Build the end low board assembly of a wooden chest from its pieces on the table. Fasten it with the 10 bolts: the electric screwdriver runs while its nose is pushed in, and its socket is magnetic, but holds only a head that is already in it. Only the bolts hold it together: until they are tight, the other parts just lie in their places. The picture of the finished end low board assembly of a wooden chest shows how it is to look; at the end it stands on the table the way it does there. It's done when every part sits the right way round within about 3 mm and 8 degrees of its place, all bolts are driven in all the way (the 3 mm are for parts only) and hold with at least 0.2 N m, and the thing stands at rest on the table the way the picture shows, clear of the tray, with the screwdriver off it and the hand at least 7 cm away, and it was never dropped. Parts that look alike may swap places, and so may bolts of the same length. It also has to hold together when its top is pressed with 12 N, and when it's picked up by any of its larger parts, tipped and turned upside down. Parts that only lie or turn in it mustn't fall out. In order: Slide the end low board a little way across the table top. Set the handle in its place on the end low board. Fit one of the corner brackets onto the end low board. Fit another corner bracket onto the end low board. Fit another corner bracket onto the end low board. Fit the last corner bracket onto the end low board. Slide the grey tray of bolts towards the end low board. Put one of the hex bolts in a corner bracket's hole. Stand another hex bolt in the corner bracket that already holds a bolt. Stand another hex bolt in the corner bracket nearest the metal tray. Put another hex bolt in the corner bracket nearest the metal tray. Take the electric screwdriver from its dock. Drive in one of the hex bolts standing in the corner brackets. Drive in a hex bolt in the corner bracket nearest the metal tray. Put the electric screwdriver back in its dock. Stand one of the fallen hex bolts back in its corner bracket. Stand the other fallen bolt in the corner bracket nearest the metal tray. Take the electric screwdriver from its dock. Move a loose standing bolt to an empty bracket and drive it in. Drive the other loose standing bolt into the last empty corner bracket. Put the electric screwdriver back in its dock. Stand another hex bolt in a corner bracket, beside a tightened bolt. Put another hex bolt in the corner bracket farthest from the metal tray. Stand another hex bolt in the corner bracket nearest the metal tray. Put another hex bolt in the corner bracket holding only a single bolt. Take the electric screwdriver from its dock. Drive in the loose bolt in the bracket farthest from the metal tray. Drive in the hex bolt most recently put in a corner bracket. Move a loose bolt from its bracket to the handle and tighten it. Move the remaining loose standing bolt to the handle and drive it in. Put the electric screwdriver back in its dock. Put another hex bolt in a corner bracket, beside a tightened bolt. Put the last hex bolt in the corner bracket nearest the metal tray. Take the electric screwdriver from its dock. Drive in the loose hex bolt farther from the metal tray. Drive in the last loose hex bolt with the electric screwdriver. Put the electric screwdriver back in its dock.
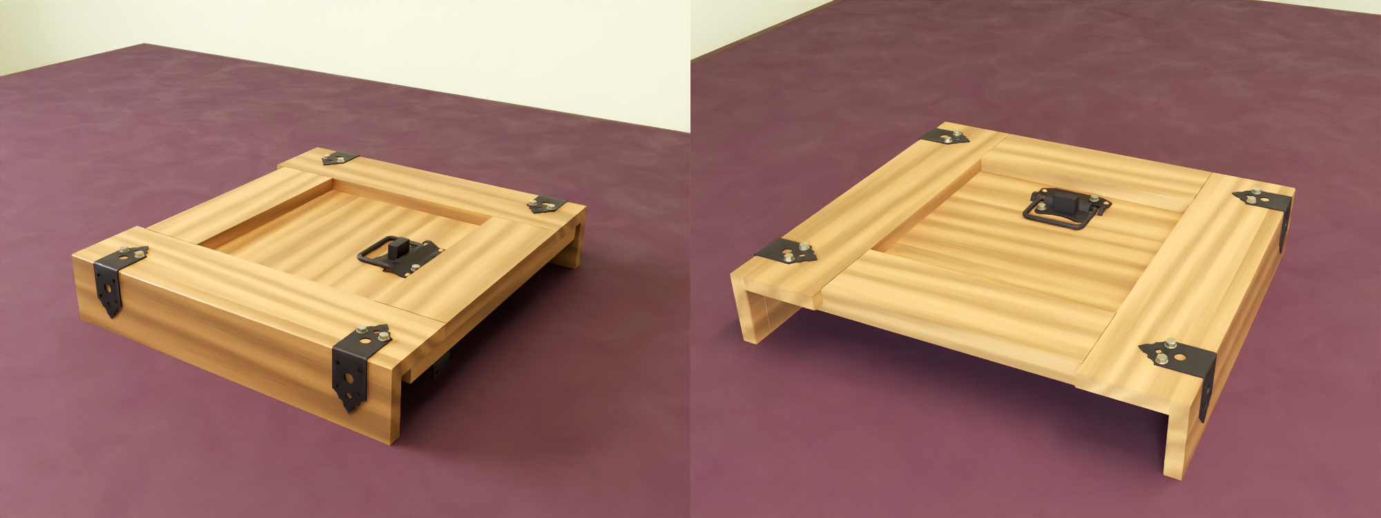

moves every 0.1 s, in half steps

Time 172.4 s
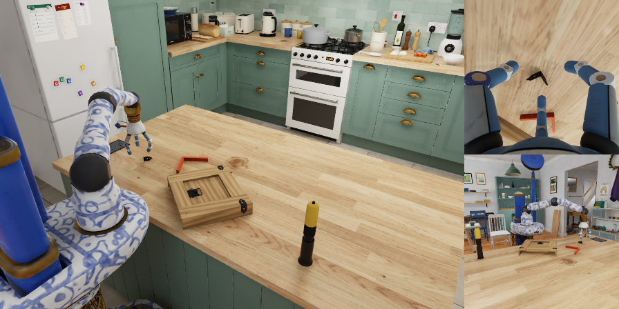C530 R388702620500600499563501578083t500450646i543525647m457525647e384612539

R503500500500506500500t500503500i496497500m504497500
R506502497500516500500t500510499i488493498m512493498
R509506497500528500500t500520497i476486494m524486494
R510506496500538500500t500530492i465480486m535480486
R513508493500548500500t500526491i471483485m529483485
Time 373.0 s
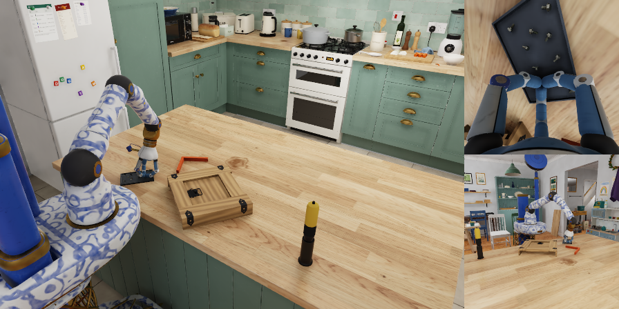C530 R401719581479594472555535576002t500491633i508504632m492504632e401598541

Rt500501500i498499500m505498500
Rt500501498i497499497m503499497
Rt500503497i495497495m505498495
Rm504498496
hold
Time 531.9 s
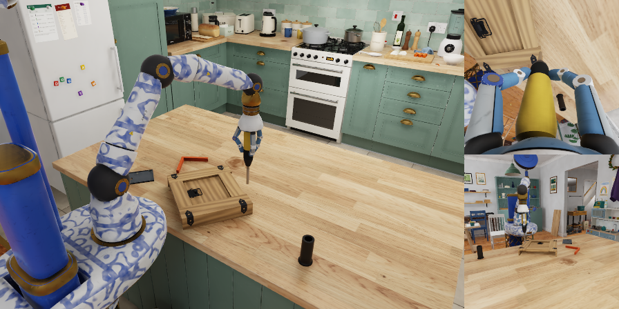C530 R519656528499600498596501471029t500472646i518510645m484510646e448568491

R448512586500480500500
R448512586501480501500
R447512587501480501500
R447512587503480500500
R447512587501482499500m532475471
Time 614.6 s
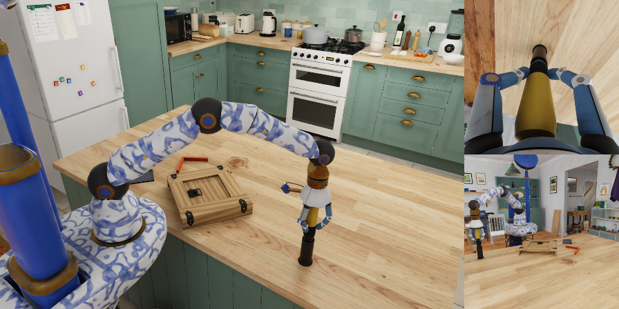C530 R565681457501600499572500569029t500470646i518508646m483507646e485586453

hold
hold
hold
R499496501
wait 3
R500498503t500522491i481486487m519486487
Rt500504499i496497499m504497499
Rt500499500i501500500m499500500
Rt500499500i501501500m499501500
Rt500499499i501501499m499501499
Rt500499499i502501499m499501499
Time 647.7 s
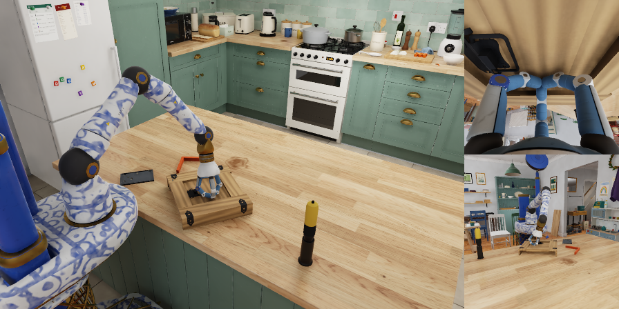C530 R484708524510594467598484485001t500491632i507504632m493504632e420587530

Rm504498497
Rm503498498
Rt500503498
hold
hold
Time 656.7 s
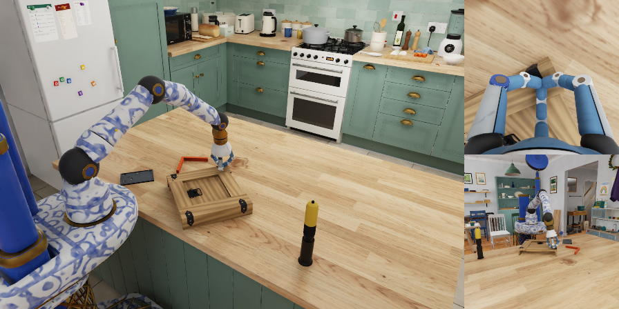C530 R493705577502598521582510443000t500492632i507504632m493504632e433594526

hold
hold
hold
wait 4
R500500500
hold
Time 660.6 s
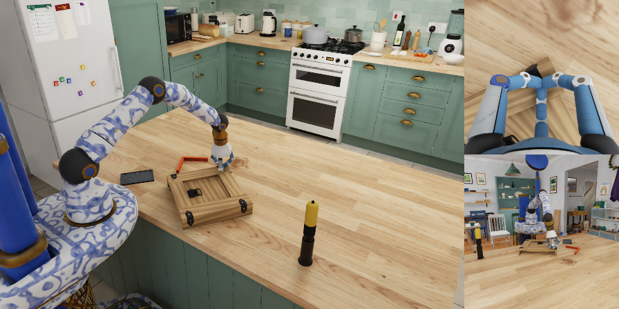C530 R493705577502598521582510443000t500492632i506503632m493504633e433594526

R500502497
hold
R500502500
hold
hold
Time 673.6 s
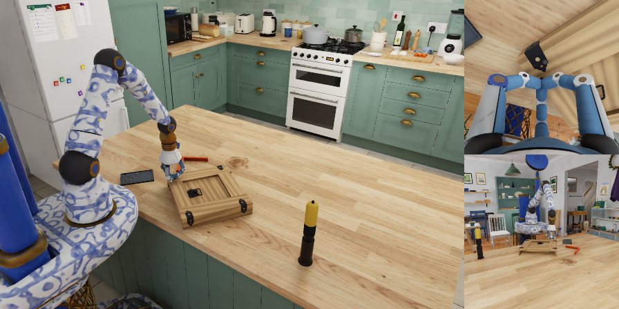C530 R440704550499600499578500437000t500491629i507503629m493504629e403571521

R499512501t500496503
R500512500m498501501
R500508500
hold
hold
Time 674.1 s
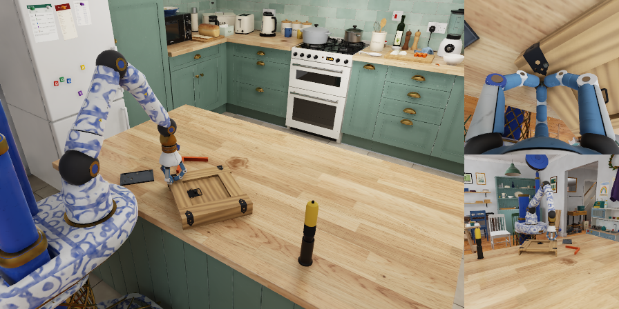C530 R440706550499600500578500437010t500487632i512507632m489506633e404572523

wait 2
Rt500502500i498499500m502499500
Rt500505500i496498500m504498500
hold
Rt500505500i496498500m504497500
Rt500502500i498499500m502499500
Rt500501499i498498498m503498498
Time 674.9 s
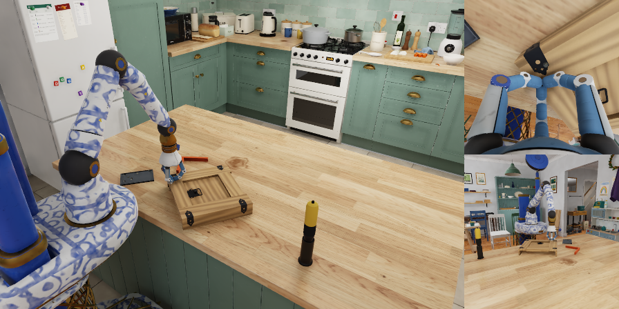C530 R440706550499600500578500437002t500492633i508505633m492504633e404572523

Rt500502498i496497496m505498496
Rm504498496
Ri496498497
Rt500503498i495498497m505498496
hold
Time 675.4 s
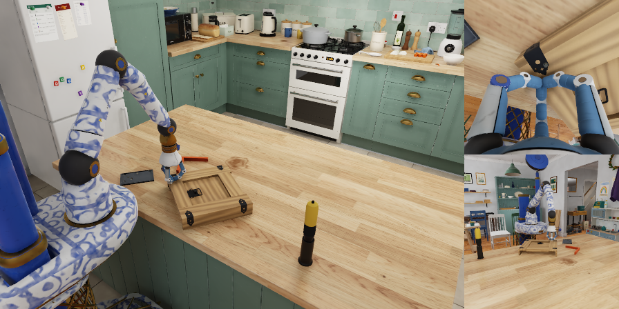C530 R440706550499600500578500437001t500492632i508504632m493504632e404572523

R500496500
R500490500
R500486500
R500484500
R500488500
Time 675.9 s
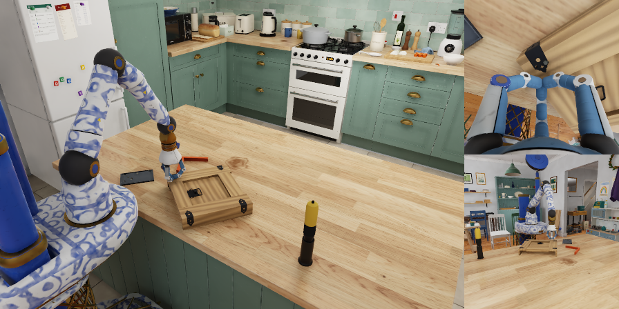C530 R440703550499600500578500437000t500492632i507505632m493504632e403570521

hold
hold
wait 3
R499498501i496498497
R490486510
R477474522500496500500
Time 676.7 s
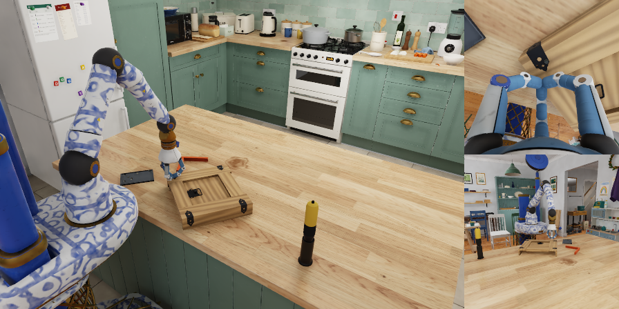C530 R439702551499600500578500437000t500492632i507505632m493504632e402570521

R453480544500490500500
R436492563500486500500
R429500574500486500500t500503498
R429500574500486500500
R429498574500484500500
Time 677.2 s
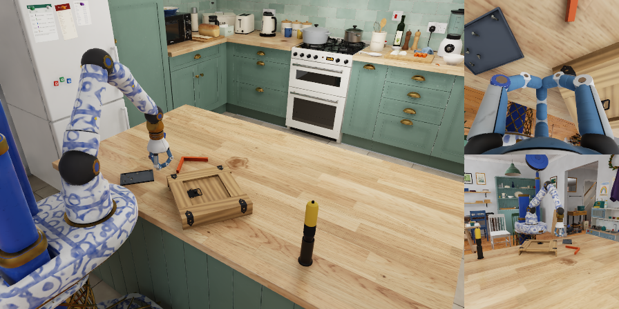C530 R424699567500600499585500447000t500492632i507505632m493504632e391572525

R428498572501484501500
R425498572501484501500
R425498572501486501500
R424502571501486501500
R425504570503484500500
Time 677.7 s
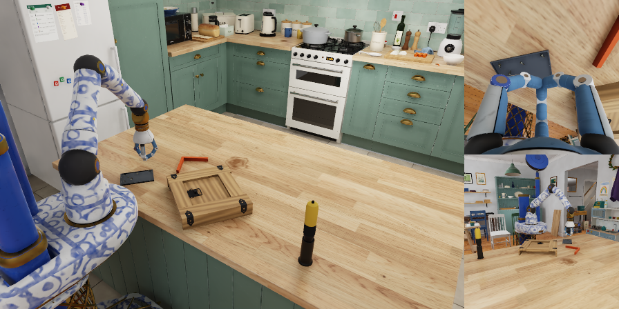C530 R406699585499600499591500458000t500492632i507505632m493504632e381579531

R427508571503484500500
R433518566501484499500i497498498
R452544548
R472568529501496501500m505497497
R490570512
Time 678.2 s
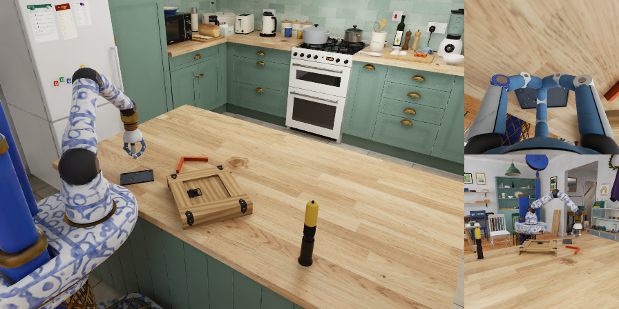C530 R389708602500600499595500469000t500493632i507505632m493504632e375592540

R497560503
R499540499m504497496
R499524499
R500516500
R500512500
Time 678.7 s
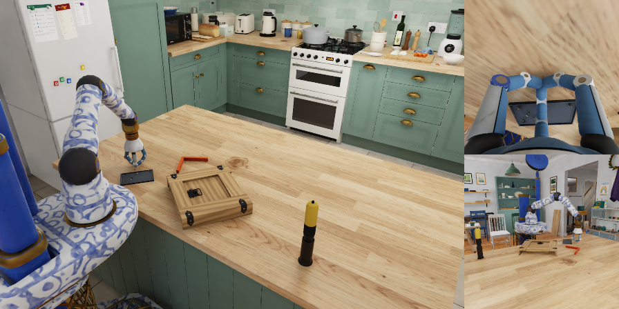C530 R389718602499600499595500469000t500492632i508504632m493504632e375598543

hold
R500502500
Rt500503497
hold
hold
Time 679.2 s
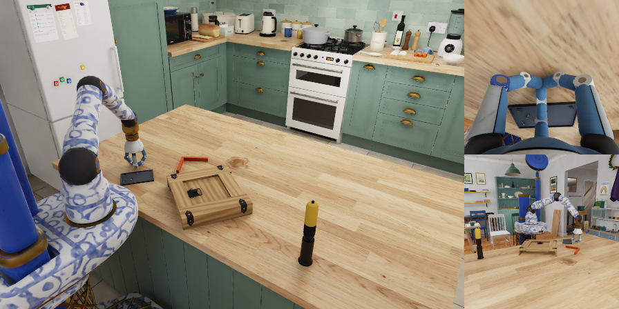C530 R389719603499600500595501469000t500492632i508504632m493504632e375599544

Rt500502498i497498498m503498497
Rt500501499i499499499m501499499
Rt500499500i501500500m499500500
Ri501501500m499501500
Rt500498500i502502500m498502500
Rt500497500i503502500m497502500
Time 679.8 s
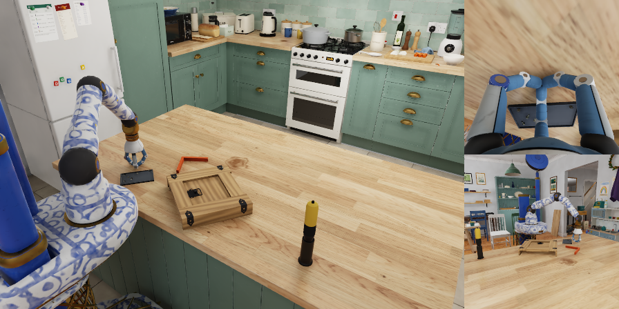C530 R389719603499600500595501469002t500491632i508505632m492504632e375599544

Rt500495500i504503500m495503500
Rt500495501m496502501
Rm497502501
hold
hold
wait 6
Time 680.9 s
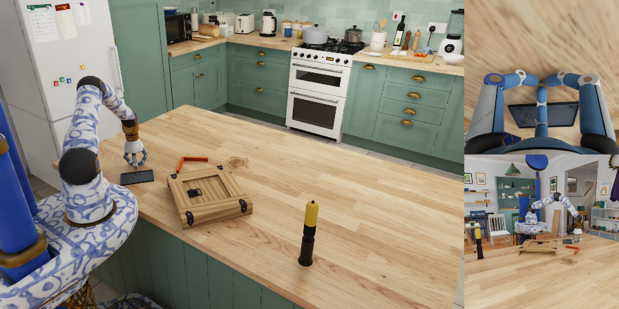C530 R389719603499600500595501469013t500485633i512508632m487507632e375599544

R500490500
R500478500500498500500i500499501
R501476499500494500500
R504480499500490500500t500502500i499499500m501499500
R508490500500482500500t500502499i498499499m502499499
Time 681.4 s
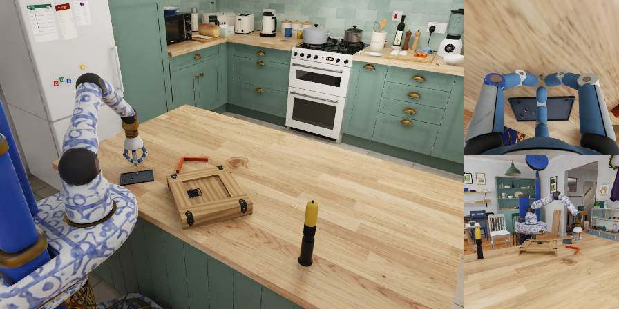C530 R389715603499600500597501475012t500486633i512507633m488507632e375596542

R511496503500470500500t500504498i496498497m504497497
R515498505500460500500t500504498i495497497m505497497
R517498503500454500500t500503499i497498498m503498498
R517498503500456500500t500502499i497498499m503499499
R514498503500460500500t500501500i499499500
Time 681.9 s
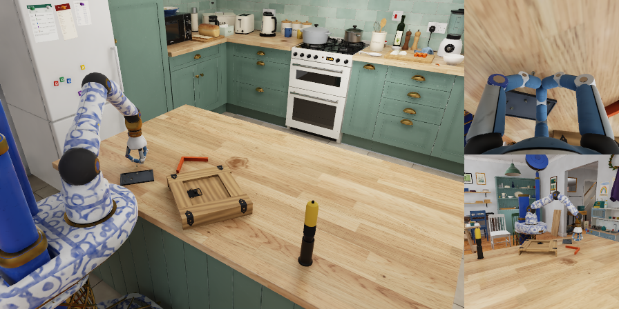C530 R393714605500600500599500512002t500490631i507504630m492504630e380596543

R511498503500466500500t500502499i498499499m502499499
R507500502500474500500i498499499m502499499
R507506502500484500500t500502499
R504512502t500502500i498499499m502499500
R501514499500498500500
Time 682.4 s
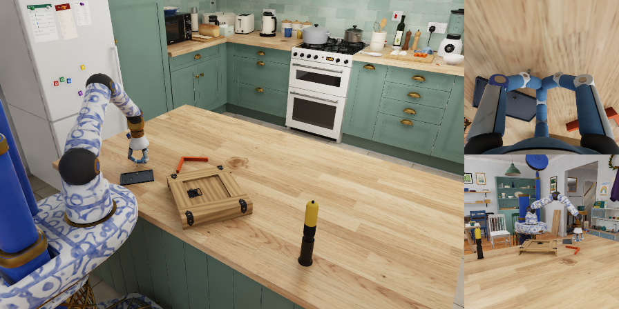C530 R395716606500600499596500528000t500492631i507504630m493504630e383597543

R499516499i497499499
Rt500502499m503498499
R500504500
Ri497498498
Rt500503499
hold
Ri496498498
Rm503498498
hold
hold
Rm504498498
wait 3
Rt500503498
R497500500
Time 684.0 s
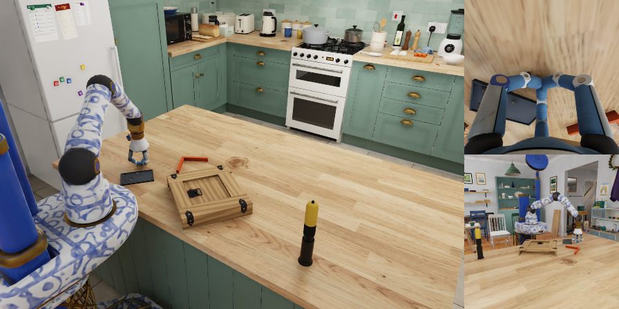C530 R394718606500600500596500528000t500492632i507504631m494504631e383598544

R493500498
R490500498
R490498498
R489498497
R490500495
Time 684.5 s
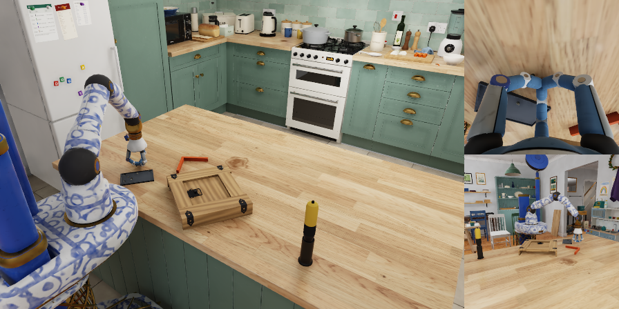C530 R392718606500600500596500529000t500492632i507504631m494504631e382598544

R492500497
R490500498
R490500498
R490500498
R490496498
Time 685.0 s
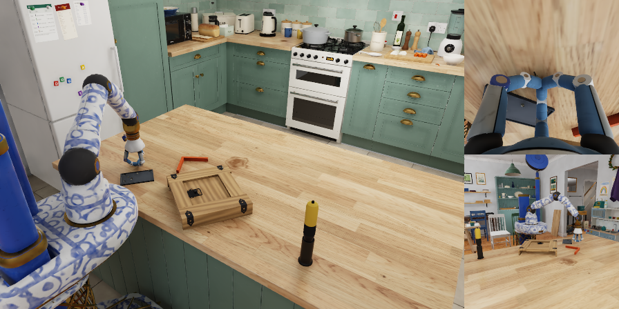C530 R389718605500600500596500528000t500492632i507504631m494504631e381597543

R490492498
R492486497
R497478497
R500478497
hold
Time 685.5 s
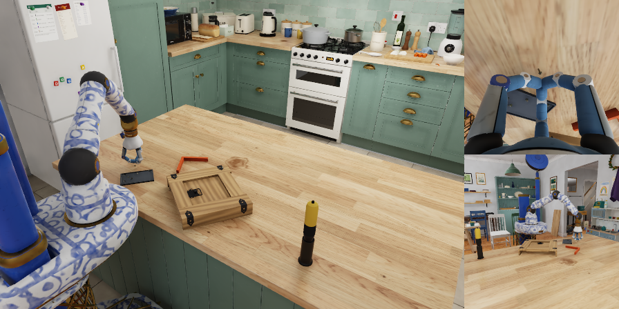C530 R388713605500600500596500528000t500492632i507504631m494504631e380594542

R500498500
hold
hold
hold
R503498494
R506492486t500500499i499500499m500500499
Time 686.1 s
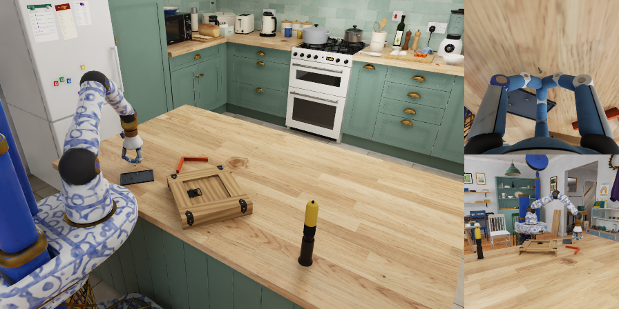C530 R388713604500600499596500528000t500492632i507504631m494504631e380594542

R509488481t500495501i504502501m496502501
R511488479t500493501i506504501m493504502
R508490485t500494501
R504494493
hold
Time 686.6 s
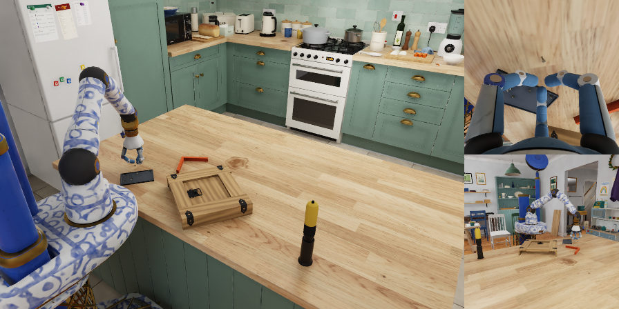C530 R390711600500600500596500529013t500485633i512507632m487508633e381590539

R500500500
hold
hold
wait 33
R500500500500492500500
R500500503500480500500
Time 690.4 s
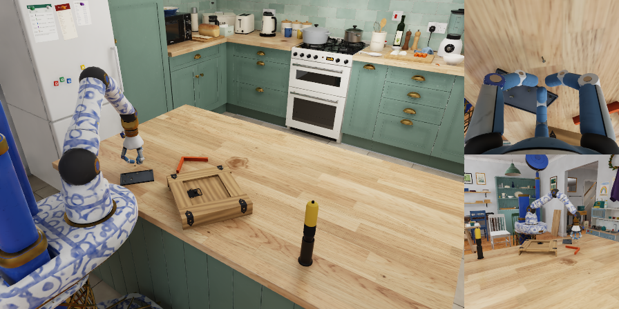C530 R390711600500600500595500533014t500485633i513508632m487508633e381590539

R498502504500468500500
R497502503500460500500
R497502503500452500500
R498502504500446500500
R497504503501444501500
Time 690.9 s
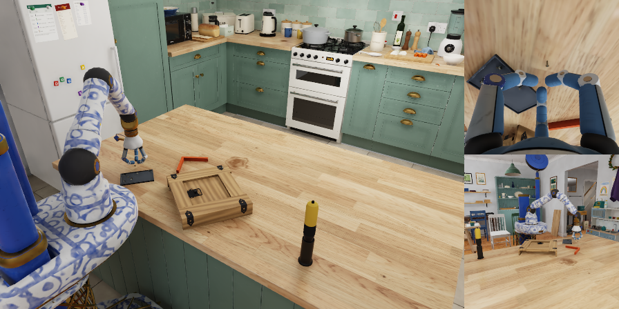C530 R388712603500600499573500569014t500485633i513508632m487508633e384591540

R497504503501444501500
R498502504500442500500
R497502506500442500500
R496504504500442500500
R497504503500442500500
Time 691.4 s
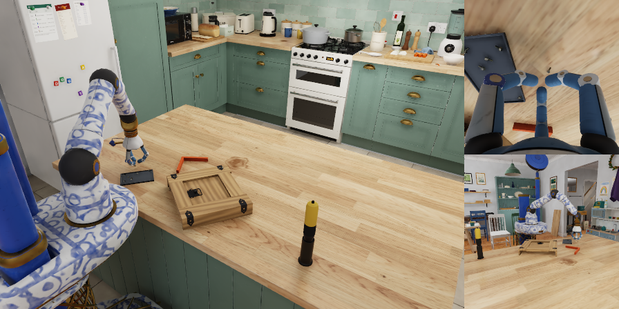C530 R386713605500600500527500596014t500485633i513508632m487508633e389592541

R498504504500442500500
R498504504500442500500
R497504503500442500500
R497504506500442500500
R497504506500442500500
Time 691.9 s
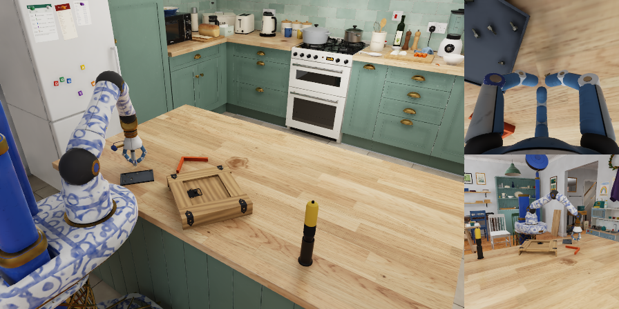C530 R383714606501600500472500596014t500485633i513508632m487508633e393594542

R498504504500442500500
R497502503500442500500
R497502503500442500500
R496504504500442500500
R497504503500442500500
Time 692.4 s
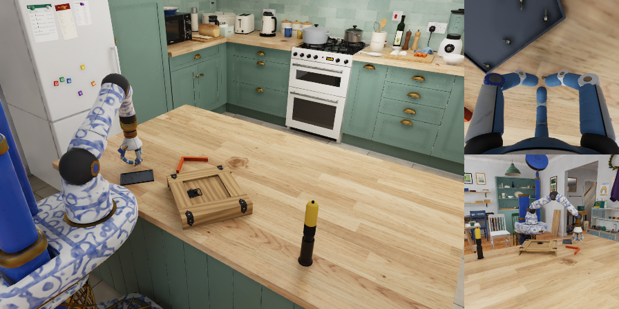C530 R381715605501600500430501572014t500485633i513508632m487508633e397597543

R499504501500446500500
R499502501500454500500
R499502501500462500500
R499502501500468500500
R499502501500476500500
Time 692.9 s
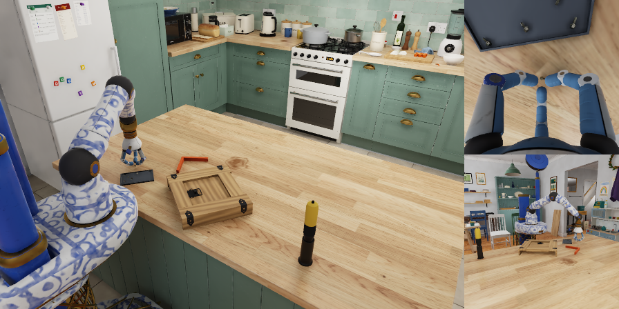C530 R379716605501600500406501535014t500485633i513508632m487508633e400599543

R499506501500484500500
R499510501
R501512501
R501508501
R500504500
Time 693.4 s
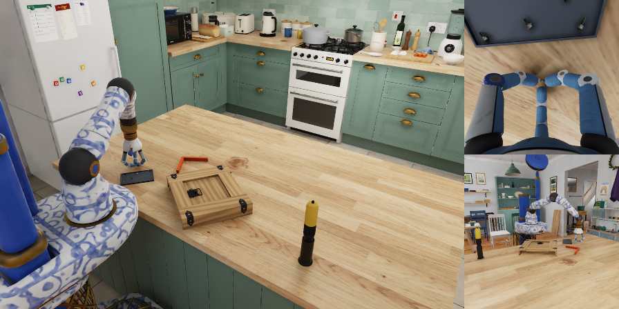C530 R379718605501600500405501531014t500485633i513508632m487508633e401601544

hold
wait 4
R500502500
R500504500
R500506500
R500506497
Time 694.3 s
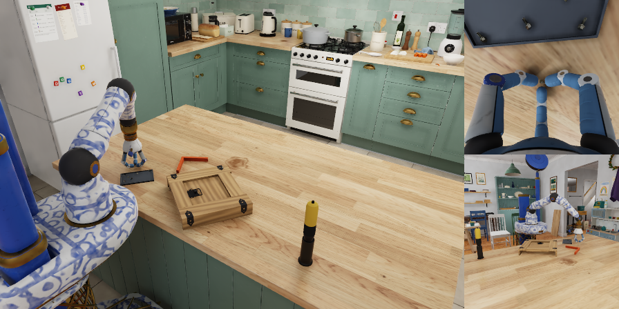C530 R379719605501600500405501531014t500485633i513508632m487508633e401601544

R499504499
R500504500
R500506500
R500500500
Ri500500501
Rm500500501
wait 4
Rt500504500i497498500m504498500
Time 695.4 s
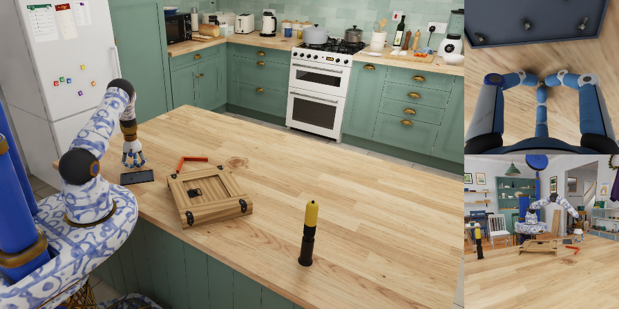C530 R379720605501600500405501531013t500485633i513507633m487507633e401602544

Rt500505500i496497500
Rt500505500i496497500m505497500
Rt500505500i496497500m504497500
Rt500505500i496498500m504497500
Rt500500499i499500500m501500500
